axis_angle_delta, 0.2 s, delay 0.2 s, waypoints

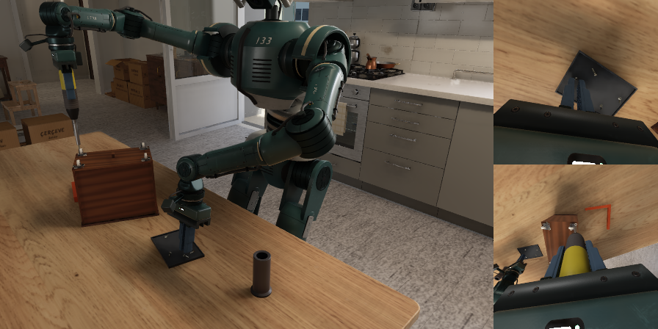R 549 -287 367, 0 0 -100, -18 -98 0, 37. L 465 139 31, 18 3 -98, 11 -99 -1, 7. Base. Camera 886 822 577, -63 -68 -38, -74 68 1

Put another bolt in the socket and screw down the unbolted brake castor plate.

right position: 0.2 0.0 -0.3; rotation: 0.19 -0.98 0.08 0.5; gripper: 0.1
left position: -0.1 0.0 0.1; rotation: -0.14 0.60 0.79 0.2; gripper: 0.8
base: 0.0 0.0 0.0
